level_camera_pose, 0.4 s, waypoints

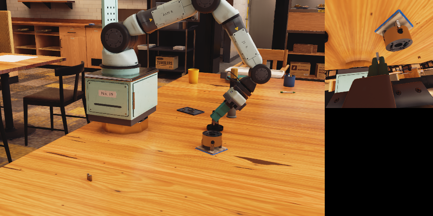R 200 393 1302, -68 73 -2, 3 0 -100, 4. Camera 498, 0 27 96, 100 -1 0
R550598576432573498503500400004

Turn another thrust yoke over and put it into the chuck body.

R549598572414551504496500400000
